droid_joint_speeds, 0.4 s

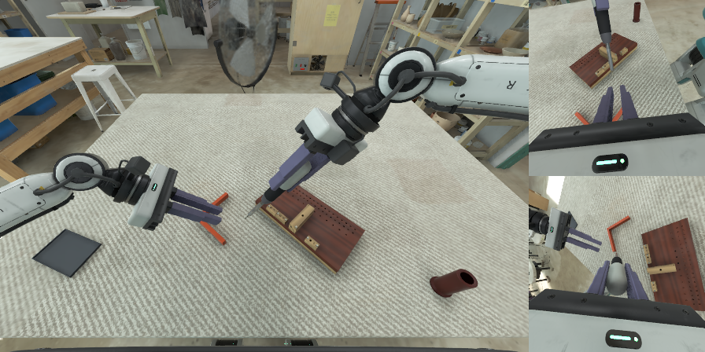R joints 106 45 -101 112 -60 57 39, 407 -40 242, -4 56 -83, 33 -77 -54, 34. L joints 41 65 -51 120 -76 57 -48, 387 121 145, 6 -74 -68, -100 -8 0, 16. Torso joints 347. Base. Head 0 48. Camera 149 0 554, 67 0 -74, 0 -100 0

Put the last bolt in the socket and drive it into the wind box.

[0.34, -0.41, -0.17, -0.51, -0.17, 0.86, 0.03, 1.00, 0.01, 0.08, 0.05, 0.01, 0.10, 0.04, -0.05, 0.87, 0.000, 0.000, 0.000, 0.000, 0.00, 0.00]
